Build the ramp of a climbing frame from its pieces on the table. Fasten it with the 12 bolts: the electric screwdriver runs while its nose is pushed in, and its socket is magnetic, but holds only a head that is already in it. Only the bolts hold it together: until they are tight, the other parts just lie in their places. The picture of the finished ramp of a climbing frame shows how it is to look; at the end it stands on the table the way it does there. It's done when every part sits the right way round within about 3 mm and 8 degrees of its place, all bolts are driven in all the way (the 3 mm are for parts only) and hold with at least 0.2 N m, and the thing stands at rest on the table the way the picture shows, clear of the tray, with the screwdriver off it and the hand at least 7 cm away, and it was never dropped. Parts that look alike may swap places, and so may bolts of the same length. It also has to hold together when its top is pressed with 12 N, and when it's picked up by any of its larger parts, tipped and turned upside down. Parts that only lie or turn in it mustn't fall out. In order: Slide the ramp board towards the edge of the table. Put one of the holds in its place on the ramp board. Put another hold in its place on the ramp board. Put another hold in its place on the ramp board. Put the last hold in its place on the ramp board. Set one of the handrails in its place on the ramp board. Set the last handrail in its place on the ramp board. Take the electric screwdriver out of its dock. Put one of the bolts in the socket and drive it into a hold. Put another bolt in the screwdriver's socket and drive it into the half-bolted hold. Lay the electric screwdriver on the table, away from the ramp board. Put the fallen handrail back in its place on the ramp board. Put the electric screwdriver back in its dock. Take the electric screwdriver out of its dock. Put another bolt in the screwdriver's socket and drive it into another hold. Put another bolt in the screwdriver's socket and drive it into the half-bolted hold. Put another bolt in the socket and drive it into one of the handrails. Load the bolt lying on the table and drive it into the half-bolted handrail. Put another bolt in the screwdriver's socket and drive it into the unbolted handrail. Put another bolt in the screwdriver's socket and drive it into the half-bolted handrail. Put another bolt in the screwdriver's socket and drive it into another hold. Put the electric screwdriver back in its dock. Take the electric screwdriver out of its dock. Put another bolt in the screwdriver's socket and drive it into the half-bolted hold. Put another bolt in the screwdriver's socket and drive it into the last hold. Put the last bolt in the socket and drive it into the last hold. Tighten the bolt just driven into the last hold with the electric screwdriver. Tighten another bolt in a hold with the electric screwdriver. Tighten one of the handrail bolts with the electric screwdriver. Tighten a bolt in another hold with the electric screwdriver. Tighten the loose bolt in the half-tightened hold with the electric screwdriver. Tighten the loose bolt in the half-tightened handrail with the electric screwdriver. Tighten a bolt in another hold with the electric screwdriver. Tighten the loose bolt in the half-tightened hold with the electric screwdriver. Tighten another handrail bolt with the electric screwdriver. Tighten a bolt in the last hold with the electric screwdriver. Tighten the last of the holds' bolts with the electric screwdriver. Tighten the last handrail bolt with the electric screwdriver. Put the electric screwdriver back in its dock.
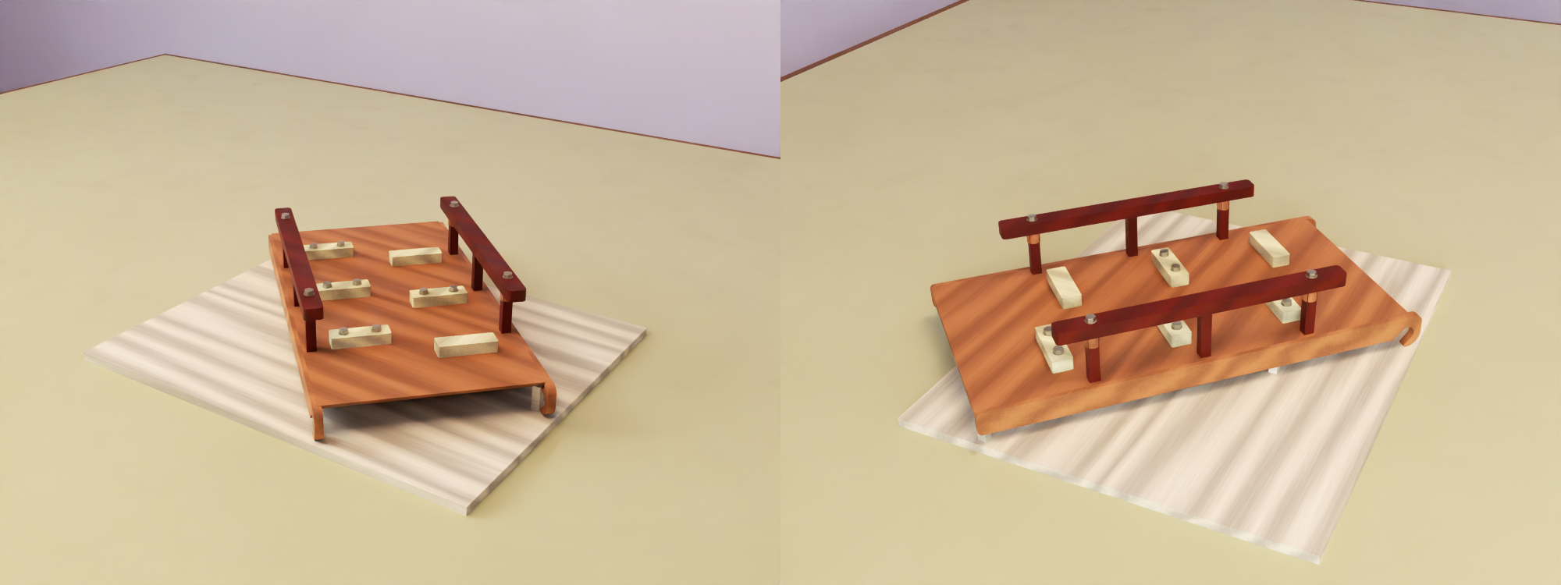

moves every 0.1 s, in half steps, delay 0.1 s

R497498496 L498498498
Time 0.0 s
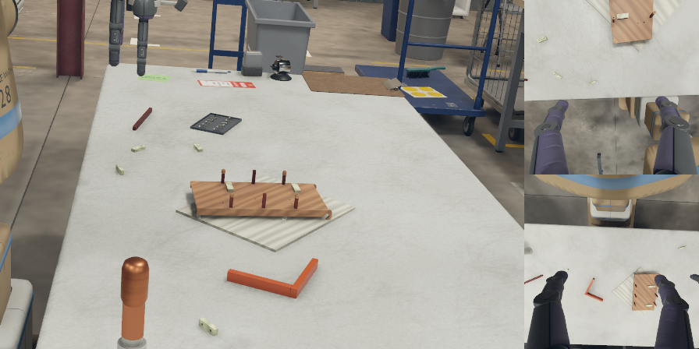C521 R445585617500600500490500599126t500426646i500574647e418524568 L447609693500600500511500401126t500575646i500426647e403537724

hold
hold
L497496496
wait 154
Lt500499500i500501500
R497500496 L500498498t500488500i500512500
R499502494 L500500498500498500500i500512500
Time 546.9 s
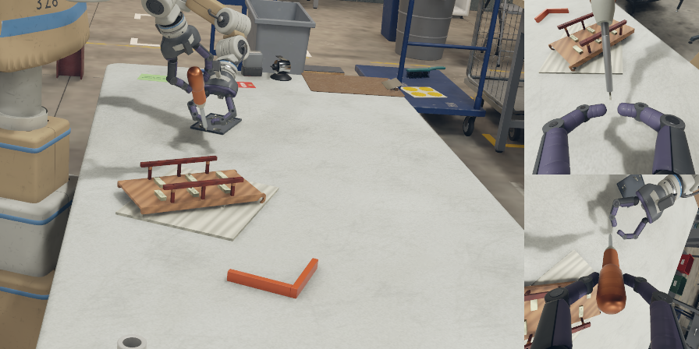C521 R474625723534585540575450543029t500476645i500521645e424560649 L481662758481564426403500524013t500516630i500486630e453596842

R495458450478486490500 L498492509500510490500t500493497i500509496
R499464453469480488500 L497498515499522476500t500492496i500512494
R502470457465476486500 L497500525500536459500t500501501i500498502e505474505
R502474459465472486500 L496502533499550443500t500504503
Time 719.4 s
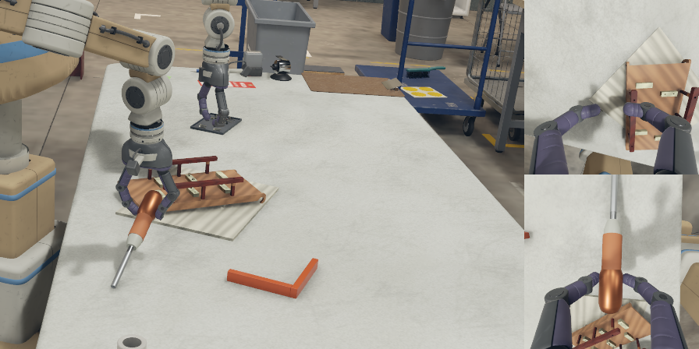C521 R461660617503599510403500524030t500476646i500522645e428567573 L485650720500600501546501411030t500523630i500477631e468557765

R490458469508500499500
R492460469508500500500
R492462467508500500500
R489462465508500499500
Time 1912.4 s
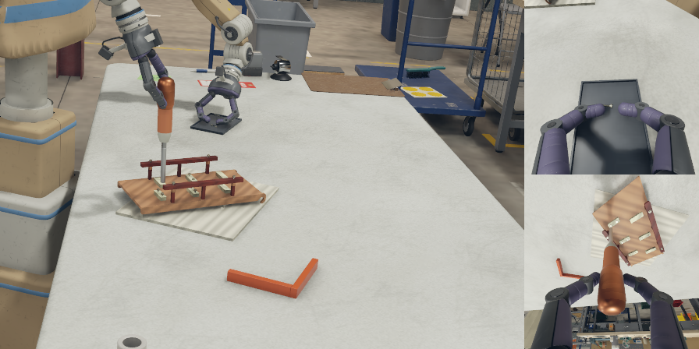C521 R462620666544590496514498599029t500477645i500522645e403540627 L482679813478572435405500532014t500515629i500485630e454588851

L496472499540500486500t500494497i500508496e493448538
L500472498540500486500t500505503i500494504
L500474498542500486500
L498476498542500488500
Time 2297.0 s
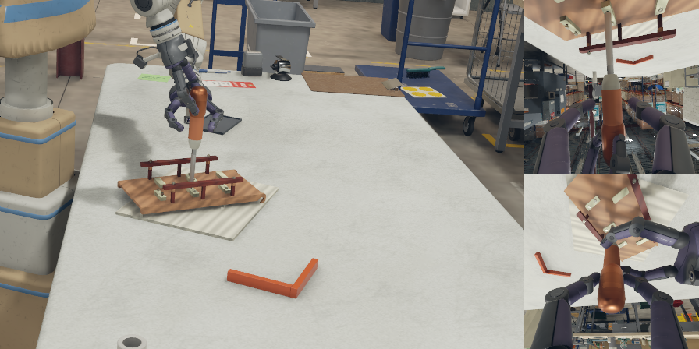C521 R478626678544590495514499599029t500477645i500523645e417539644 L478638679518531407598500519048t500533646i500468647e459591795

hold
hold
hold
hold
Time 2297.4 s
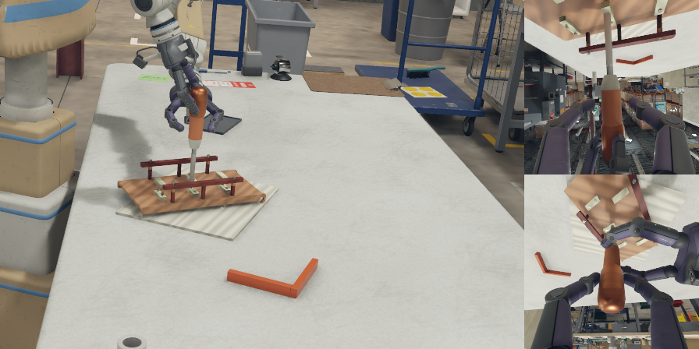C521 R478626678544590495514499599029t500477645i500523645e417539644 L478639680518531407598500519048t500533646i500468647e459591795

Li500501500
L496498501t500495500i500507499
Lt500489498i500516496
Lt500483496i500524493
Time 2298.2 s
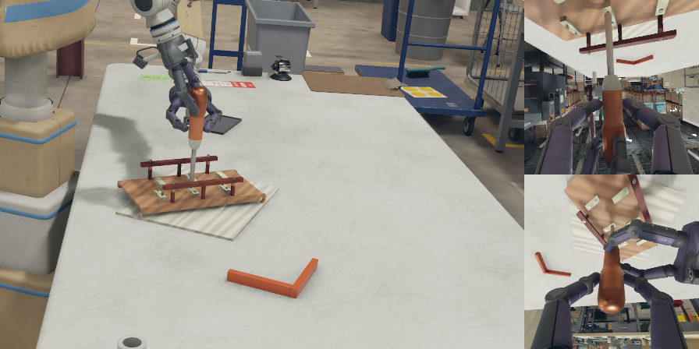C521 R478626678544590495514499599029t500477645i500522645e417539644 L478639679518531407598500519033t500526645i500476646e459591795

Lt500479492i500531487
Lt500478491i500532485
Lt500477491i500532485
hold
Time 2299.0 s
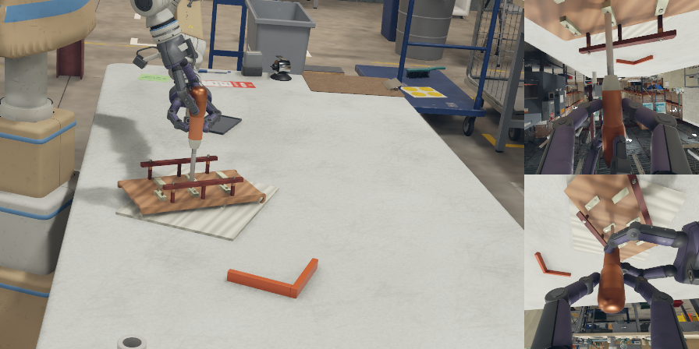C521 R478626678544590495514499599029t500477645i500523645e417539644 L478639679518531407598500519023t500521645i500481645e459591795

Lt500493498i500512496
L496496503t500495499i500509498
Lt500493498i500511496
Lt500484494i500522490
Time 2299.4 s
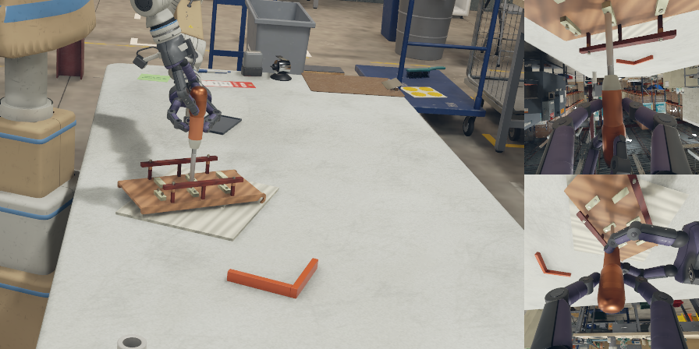C521 R478626678544590495514499599029t500477645i500522645e417539644 L478639679518531407598500519025t500522645i500481646e459591795

Lt500477490i500532484
Lt500477490i500532484
Lt500477490i500533484
hold
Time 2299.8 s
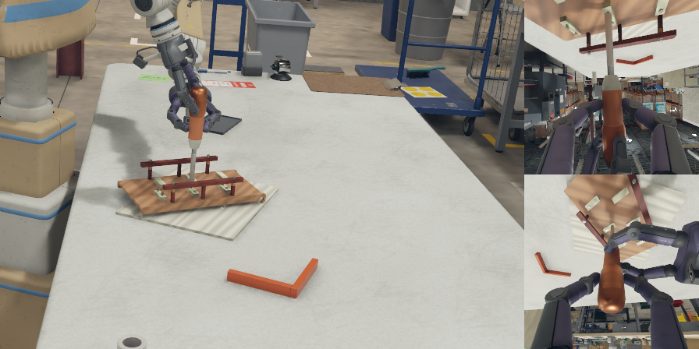C521 R478626678544590495514499599029t500477645i500523645e417539644 L478639679518531407598500519023t500521645i500482645e459591795

hold
hold
hold
hold
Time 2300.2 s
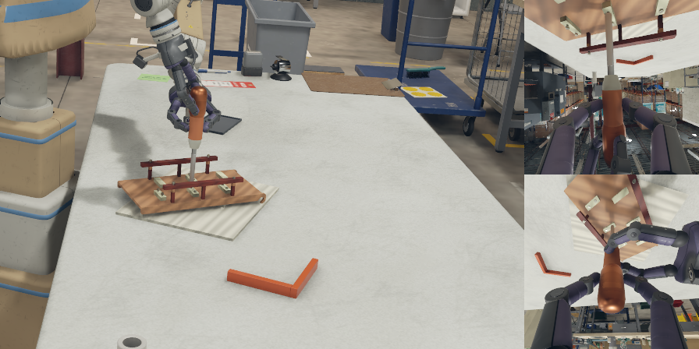C521 R478626678544590495514499599029t500477645i500523645e417539644 L478639679518531407598500519023t500521645i500482645e459591795

hold
hold
hold
hold
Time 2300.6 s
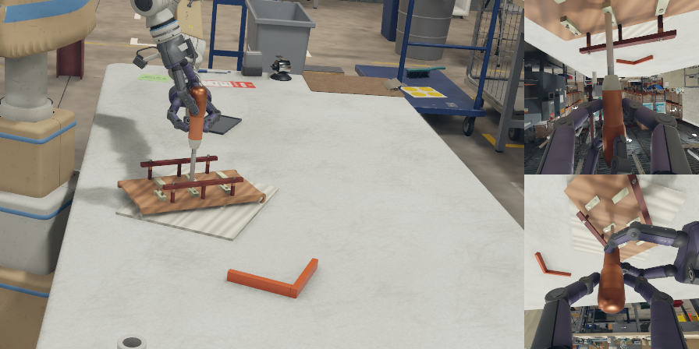C521 R478626678544590495514499599029t500477645i500523645e417539644 L478639679518531407598500519023t500521645i500482645e459591795

hold
hold
hold
L497498505
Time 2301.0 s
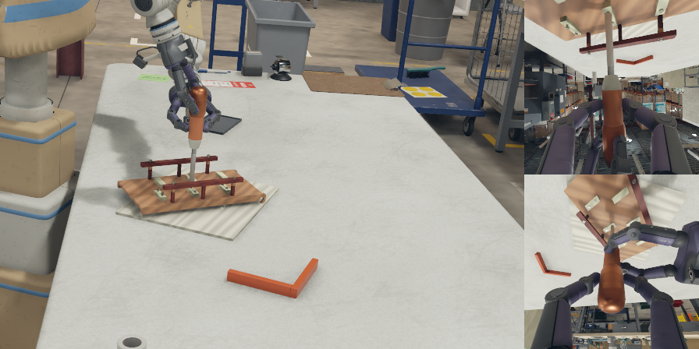C521 R478626678544590495514499599029t500477645i500523645e417539644 L478639679518531407598500519023t500521645i500482645e459591795

R498500502 L497500505
L496502503
R496502501 L496504503
R498502500 Li500532483
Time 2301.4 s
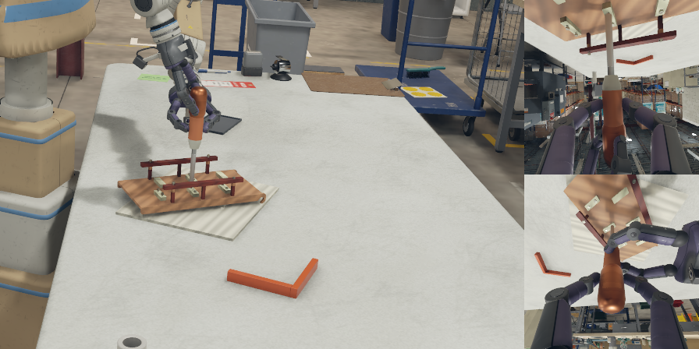C521 R478627678544590495514499599029t500477645i500523645e417539644 L478639679518531407598500519023t500521645i500482645e459591795

R498502500 L498502502
L498502502
hold
hold
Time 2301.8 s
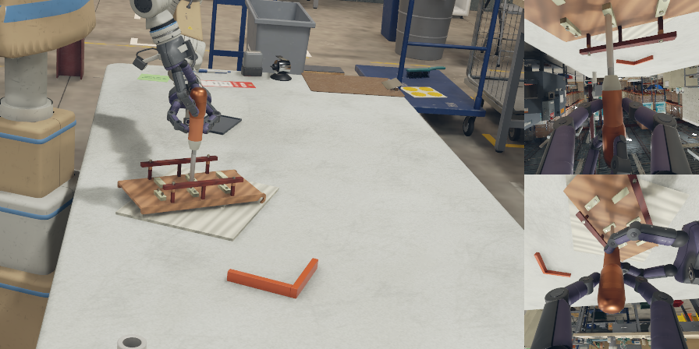C521 R478627678544590495514499599029t500477645i500523645e417539644 L478639679518531407598500519023t500521645i500482645e458592795

R498502502
hold
R498500500
L496500503
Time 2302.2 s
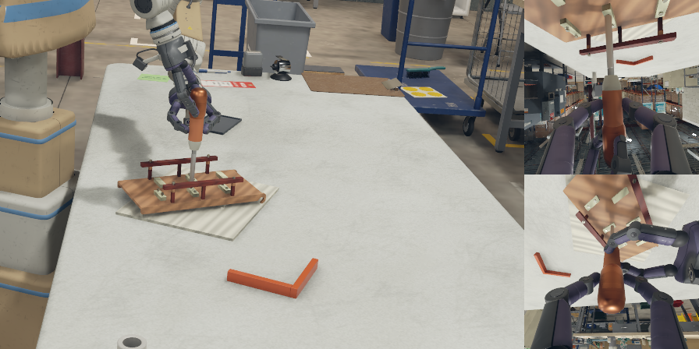C521 R478627678544590495514499599029t500477645i500523645e418540644 L478640680518531407598500519023t500521645i500482645e458592795

hold
hold
L498502502
hold
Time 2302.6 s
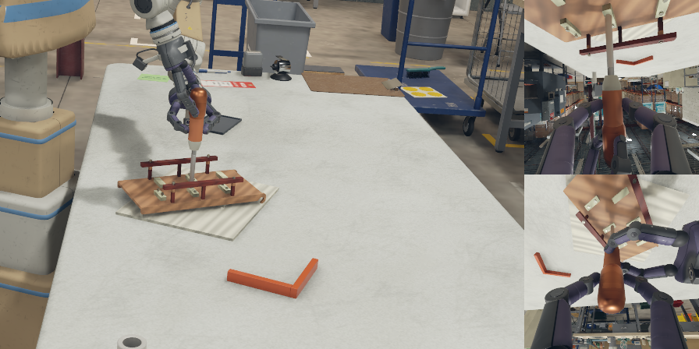C521 R478627678544590495514499599029t500477645i500523645e418540644 L478640679518531407598500519023t500521645i500482645e458592795

R498500502
hold
hold
R498500500
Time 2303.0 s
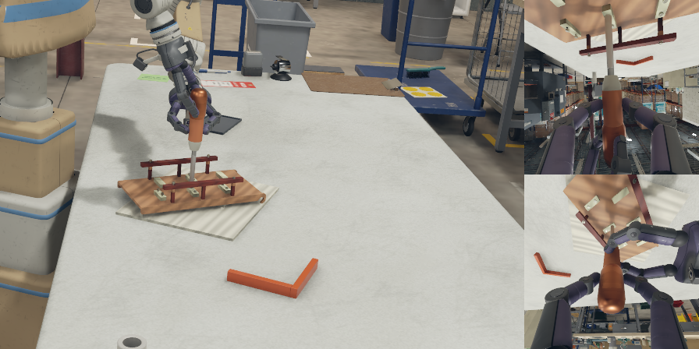C521 R478628678544590495514499599029t500477645i500522645e418540644 L478640679518531407598500519023t500521645i500482645e458592795

hold
R498500500
Rt500522492 L496502503
hold
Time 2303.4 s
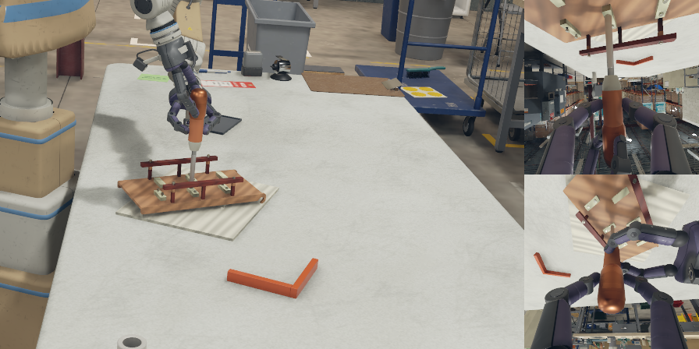C521 R478628678544590495514499599029t500477645i500523645e418540644 L478640679518531407598500519023t500521645i500482645e458592795

R496500503
Rt500522491 L498500502
R498500502
Li500533483
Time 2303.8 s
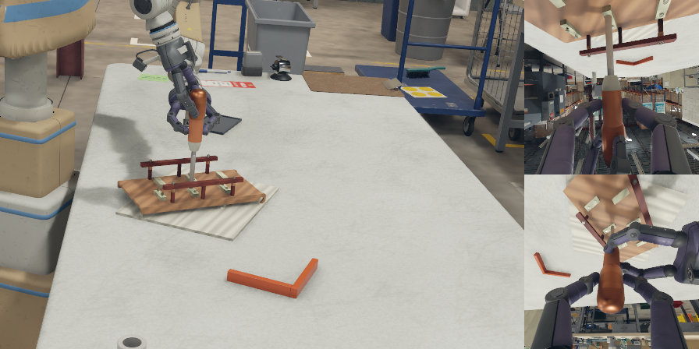C521 R477628678544590495514499599029t500476645i500522645e418540644 L478640679518531407598500519023t500521645i500481646e458592795

hold
hold
hold
hold
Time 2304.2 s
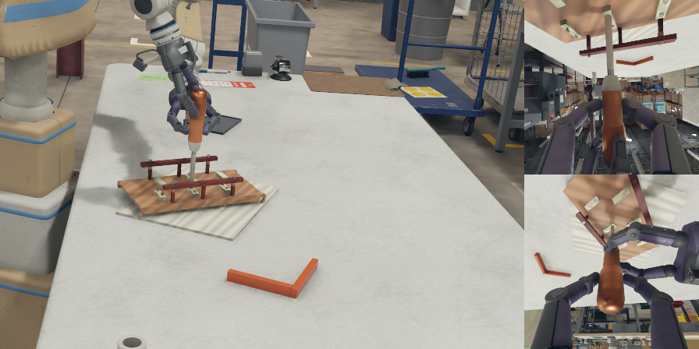C521 R478628678544590495514499599029t500477645i500522645e418540644 L478640679518531407598500519023t500521645i500481646e458592795

hold
hold
hold
hold
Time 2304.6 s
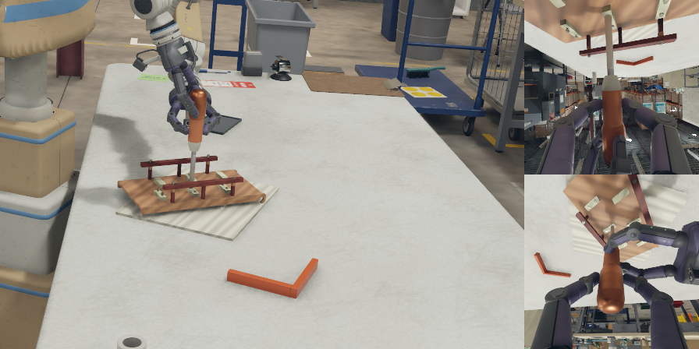C521 R478628678544590495514499599029t500477645i500522645e418540644 L478640679518531407598500519023t500521645i500481646e458592795

hold
hold
hold
hold
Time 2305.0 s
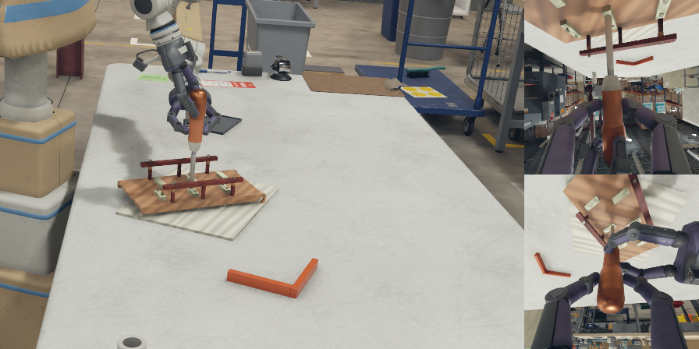C521 R478628678544590495514499599029t500477645i500522645e418540644 L478640679518531407598500519023t500521645i500481646e458592795

Li500533482
R498498502
R498492500 L496494503
R498490500 L496490503
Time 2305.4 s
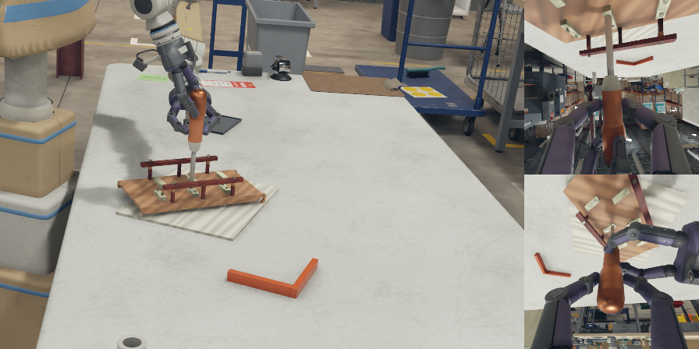C521 R478628678544590495514499599029t500477645i500522645e418540644 L478640679518531407598500519023t500521645i500481646e458592795

hold
R498494502 Lt500486495i500521491
Lt500498499i500504499
Lt500502500i500498500
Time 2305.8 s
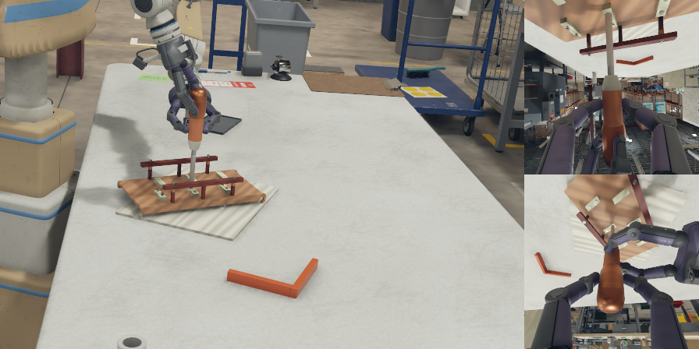C521 R477627678544590495514499599029t500477645i500522645e418539644 L478639679518531407598500519023t500521645i500481646e458592795

Lt500503500i500496500
Lt500507500i500491500
Lt500508500i500491500
Lt500505501
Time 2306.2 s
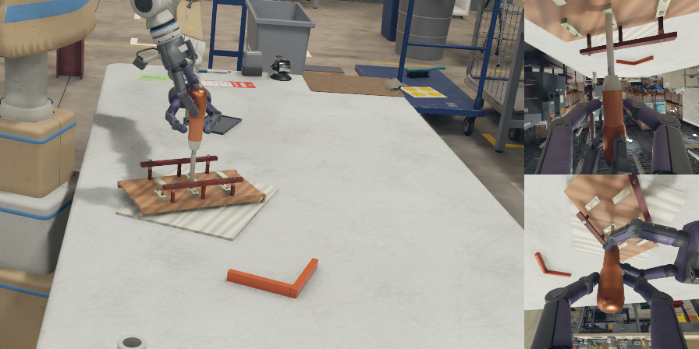C521 R478627678544590495514499599029t500476645i500522645e418539644 L478639679518531407598500519036t500527645i500475646e458592795

Ri500468485
Lt500506501i500493501
hold
hold
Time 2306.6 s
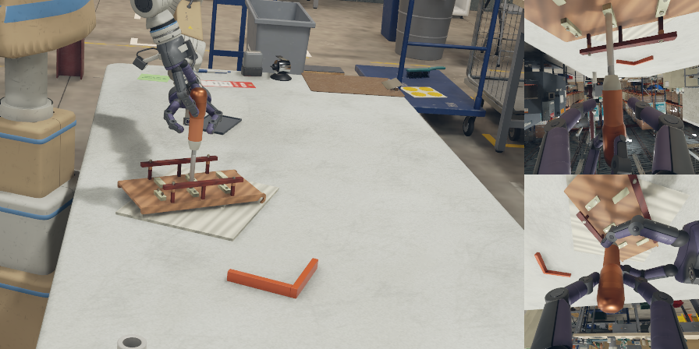C521 R478627678544590495514499599029t500477645i500522645e417539644 L478639679518531407598500519049t500534646i500468647e458592795

hold
L499496504t500503500i500497500
L498496511
L494496523
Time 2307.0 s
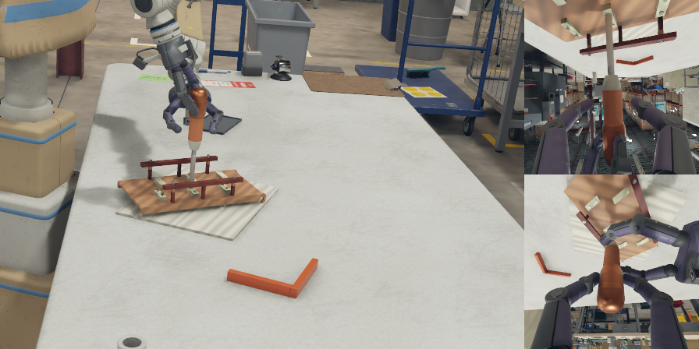C521 R478627678544590495514499599029t500477645i500522645e418539644 L478639680518531407598500519057t500538646i500464647e459592795

L488498545
L483498562
L485498570
L486498564
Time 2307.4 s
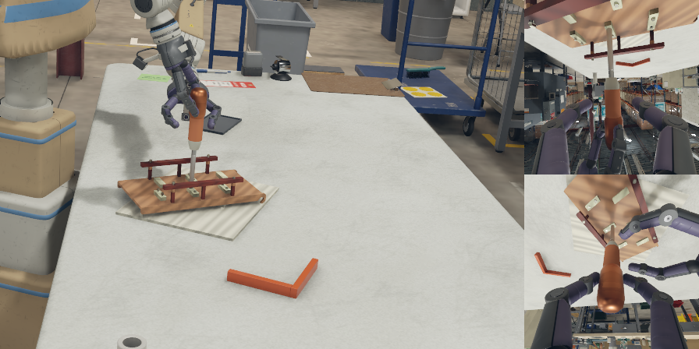C521 R478627678544590495514499599029t500477645i500522645e417539644 L476639689518531407598500519060t500539646i500463647e461591803

L490496543
L492498522
hold
hold
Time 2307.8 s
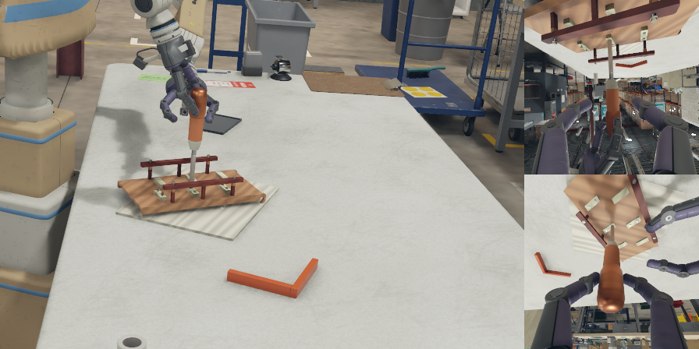C521 R478627678544590495514499599029t500477645i500522645e417539644 L475639697518531407598500519060t500539646i500463647e462591812

L498496502
L498496502
hold
hold
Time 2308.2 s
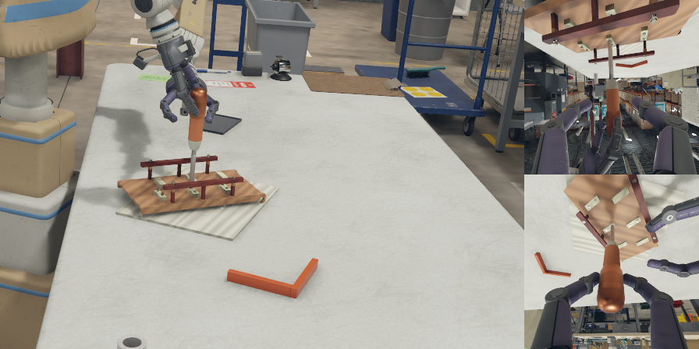C521 R478627678544590495514499599029t500477645i500522645e418539644 L474639697518531407598500519060t500539646i500463647e462591813

hold
hold
hold
hold
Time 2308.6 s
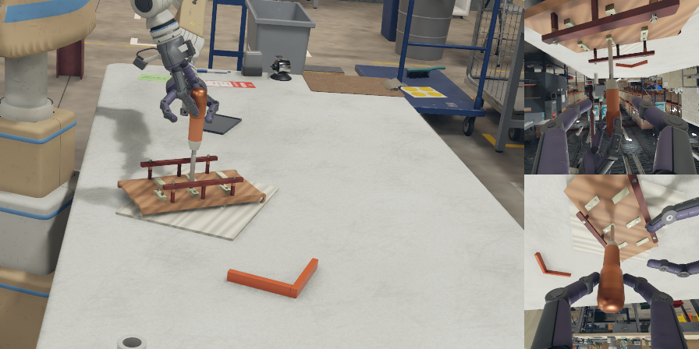C521 R478627678544590495514499599029t500477645i500522645e418539644 L474639697518531407598500519060t500539646i500463647e462591813

hold
hold
hold
hold
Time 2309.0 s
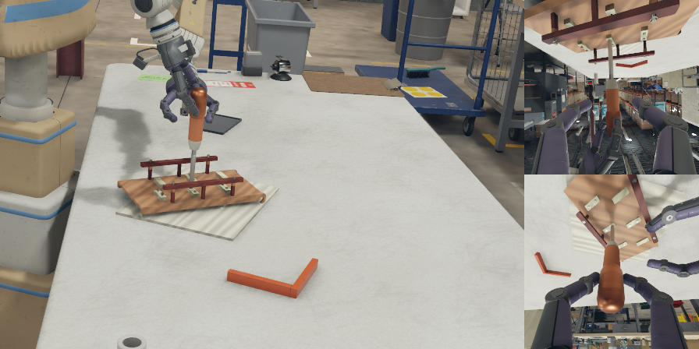C521 R478627678544590495514499599029t500477645i500522645e418539644 L474639697518531407598500519060t500539646i500463647e462591813

hold
hold
hold
hold
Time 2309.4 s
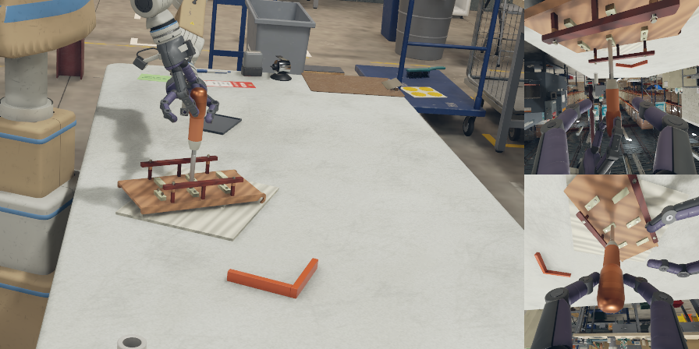C521 R478627678544590495514499599029t500477645i500522645e418539644 L474639697518531407598500519060t500539646i500463647e462591813

hold
hold
hold
hold
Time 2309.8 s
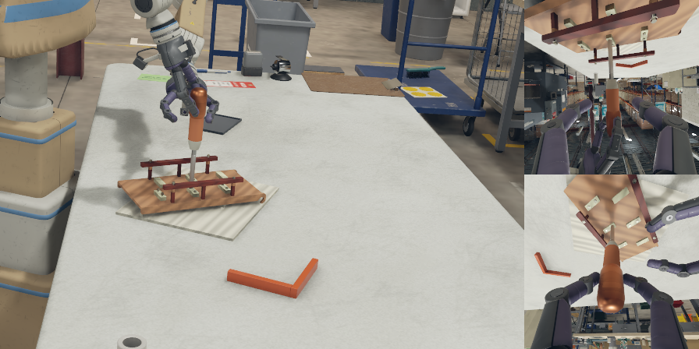C521 R478627678544590495514499599029t500477645i500522645e418539644 L474639697518531407598500519060t500539646i500463647e462591813

hold
hold
hold
hold
